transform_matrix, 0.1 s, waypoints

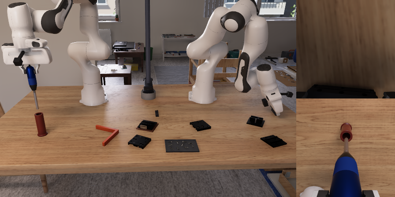R 465 -545 329, 0 0 -100, 0 -100 0, 35. L 280 728 28, -4 41 -91, 99 -12 -10, 80. Camera 1541 -49 631, -92 3 -38, 3 100 0
right matrix: 1.000 0.000 -0.001 0.465 0.000 -1.000 0.003 -0.545 -0.001 -0.003 -1.000 0.329; gripper: 0.035
left matrix: 0.153 0.987 -0.038 0.280 0.902 -0.124 0.413 0.728 0.403 -0.098 -0.910 0.028; gripper: 0.080

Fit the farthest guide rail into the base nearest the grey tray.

right matrix: 1.000 0.000 -0.001 0.465 0.000 -1.000 -0.003 -0.546 -0.001 0.003 -1.000 0.329; gripper: 0.000
left matrix: 0.154 0.987 -0.039 0.275 0.902 -0.124 0.414 0.729 0.404 -0.098 -0.910 0.027
